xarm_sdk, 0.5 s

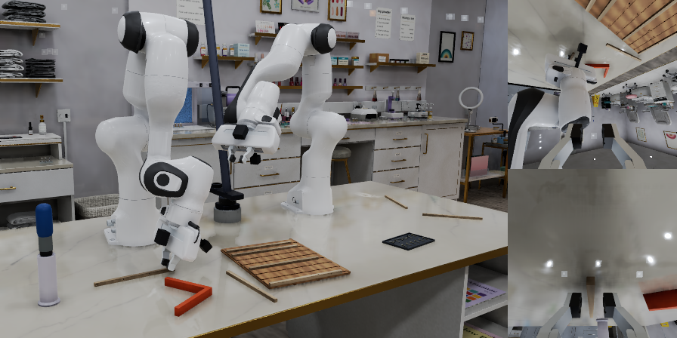R 361 -392 24, 0 -36 -93, 100 -1 0, 24. L 330 -160 283, 35 -61 -71, 87 50 0, 22. Camera 1574 -923 509, -82 54 -17, 55 84 1
right.set_servo_cartesian([361.5, -391.7, 24.1, 179.8, 20.9, 89.6])
right.set_gripper_position(257)
left.set_servo_cartesian([330.5, -160.4, 282.6, 180.0, 44.8, 120.0])
left.set_gripper_position(233)

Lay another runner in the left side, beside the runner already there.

right.set_servo_cartesian([361.3, -391.8, 16.6, 180.0, 20.7, 89.6])
left.set_servo_cartesian([330.5, -160.6, 282.7, 180.0, 44.8, 120.0])
